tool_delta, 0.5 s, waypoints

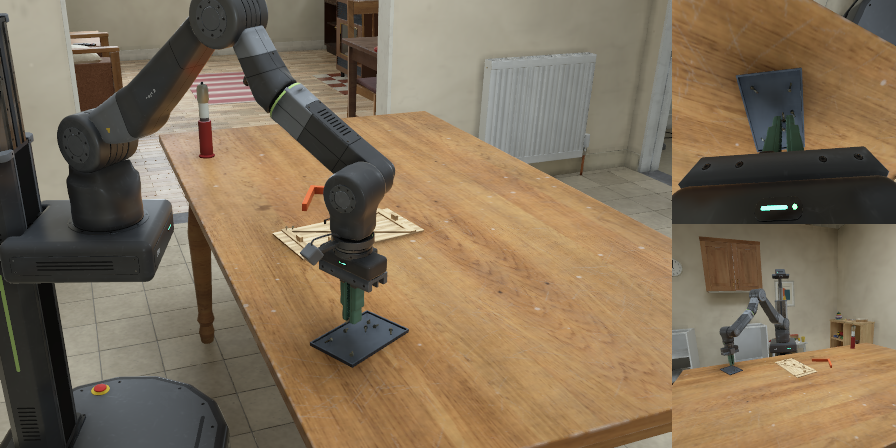R 30 614 1055, 0 100 4, -72 -3 69, 6. Base. Camera 1420, 0 39 92, 100 0 0

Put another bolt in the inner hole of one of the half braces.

R390602491461470456494 B500500500
